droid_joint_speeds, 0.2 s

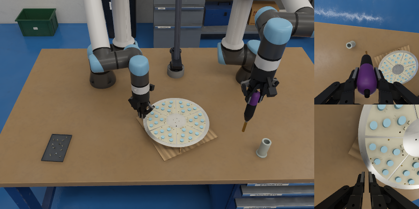R joints 14 0 128 129 89 46, 424 -187 103, 1 1 -100, 53 85 1, 8. L joints 6 4 87 91 90 11, 566 234 335, -1 0 -100, 10 -100 0, 35. Camera 1305 -138 1034, -71 2 -70, 2 100 0

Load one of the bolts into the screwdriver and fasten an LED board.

[-0.56, -0.09, 0.09, 0.00, 0.00, -0.56, 0.89, 0.45, 0.14, -0.28, -0.11, 0.03, 0.25, 0.71]
